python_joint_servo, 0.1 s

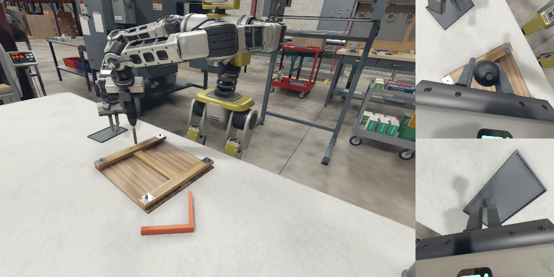R joints 61 67 -94 105 69 -64 -17, 365 -324 29, 0 0 -100, 87 -49 0, 11. L joints 90 0 -102 67 119 -71 -75, 413 -116 193, -31 -31 -90, -71 71 0, 36. Torso joints 445. Base. Camera 857 522 481, -73 -49 -48, -58 82 4
right.servo_j([1.067, 1.163, -1.649, 1.840, 1.206, -1.115, -0.292])
right.gripper.move(0.011)
left.servo_j([1.567, -0.006, -1.776, 1.170, 2.085, -1.235, -1.304])
left.gripper.move(0.036)
torso.move(0.445)
base.move(0.000, 0.000, 0.000)

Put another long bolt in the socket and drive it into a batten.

right.servo_j([1.067, 1.163, -1.649, 1.841, 1.205, -1.116, -0.290])
left.servo_j([1.568, -0.003, -1.771, 1.168, 2.088, -1.240, -1.309])
left.gripper.move(0.026)
